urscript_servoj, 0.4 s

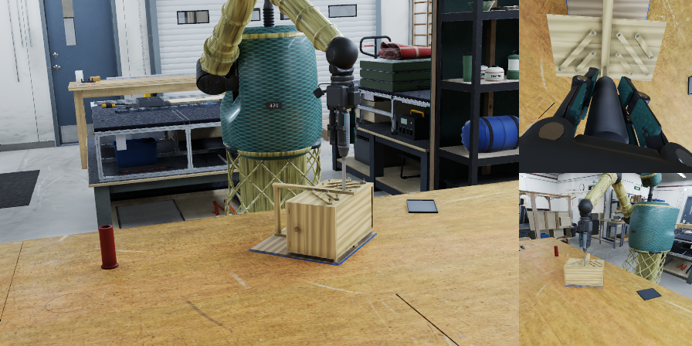R joints 135 -16 25 77 -8 -56 -11, 797 163 317, 0 0 -100, -69 72 0, 32. Torso joints 672. Base. Camera 2517 -99 626, -97 1 -22, 3 100 -5
servoj([2.3587, -0.2851, 0.4287, 1.3518, -0.1376, -0.9724, -0.1887])
rq_move(182)
set_torso([0.672])
set_base([0.000, 0.000, 0.0000])

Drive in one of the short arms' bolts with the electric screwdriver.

servoj([2.3590, -0.2491, 0.4561, 1.3507, -0.1797, -0.9964, -0.1730])
rq_move(203)
set_base([0.000, 0.000, 0.0001])
